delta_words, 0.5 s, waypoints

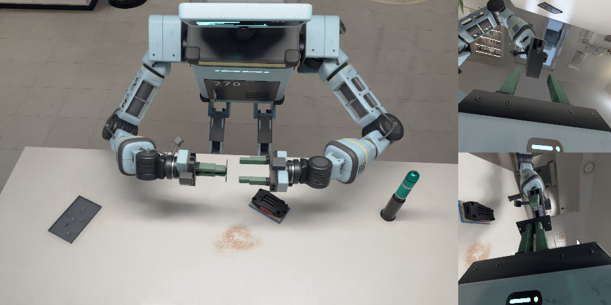R -25 844 622, 100 4 -6, 4 -100 -2, 7. L 36 838 620, -100 1 5, -5 1 -100, 55. Base. Camera 1073, 0 78 63, 100 0 0

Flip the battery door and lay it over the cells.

R right 48 down 53 away 7 tipaway 12 cw 3 tipleft 28 close 7 L right 102 up 7 near 1 tipaway 23 ccw 4 tipright 18 open 5 B500500500
